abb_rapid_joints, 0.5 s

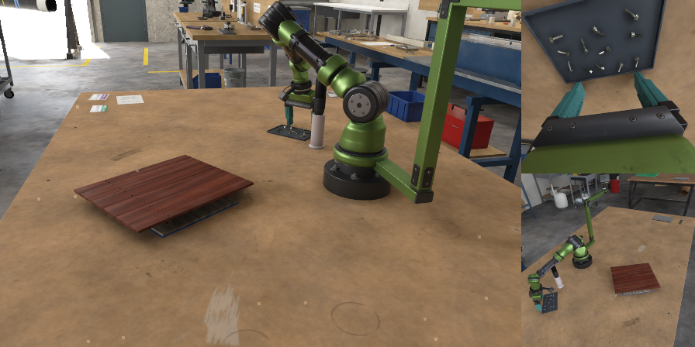R joints 47 56 -60 99 39 58 -3, -10 -471 20, -13 -13 -98, 67 -74 1, 89. Camera 472 911 459, -22 -89 -40, -97 23 2
MoveAbsJ [46.6,56.1,-59.6,99.2,38.5,57.7,-3.3], vmax, fine, tool0;
g_MoveTo 89.2;

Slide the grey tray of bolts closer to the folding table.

MoveAbsJ [32.0,55.6,-64.3,108.9,39.9,58.9,12.8], vmax, fine, tool0;
g_MoveTo 89.3;
